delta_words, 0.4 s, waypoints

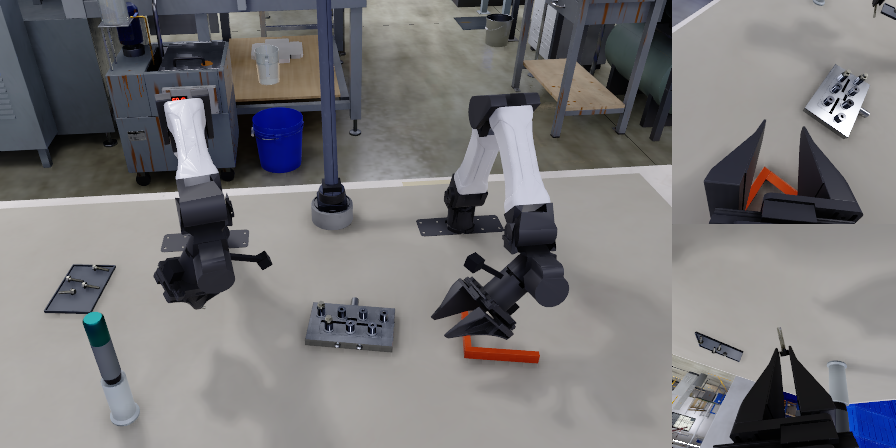R -262 753 820, -46 89 3, 53 30 -79, 14. L 178 757 762, -72 64 -27, -34 1 94, 45. Camera 847, -1 58 81, 100 1 0

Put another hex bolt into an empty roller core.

R right 144 near 21 tipnear 18 ccw 15 tipleft 10 close 3 L right 0
